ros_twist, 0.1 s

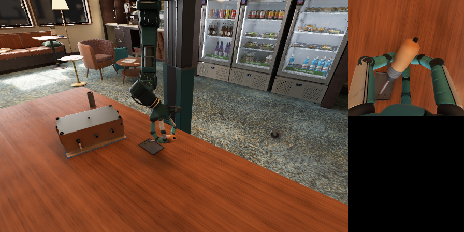R 280 474 118, 9 51 -85, 99 2 12, 30, tips 0 -33 152, 15 9 149, -16 9 149. Base. Camera 619 1034 616, -49 -71 -50, -83 56 1

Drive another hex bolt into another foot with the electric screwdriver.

twist: {linear: {x: 0.004, y: -0.001, z: -0.062}, angular: {x: 0.00, y: 0.00, z: 0.00}}
gripper: {position: 0.015}
thumb: {thumb_x: 0.000, thumb_y: -0.010, thumb_z: 0.000}
index: {index_x: 0.000, index_y: 0.000, index_z: 0.000}
middle: {middle_x: 0.000, middle_y: 0.000, middle_z: 0.000}
cmd_vel: {linear: {x: 0.000, y: 0.000}, angular: {z: 0.00}}
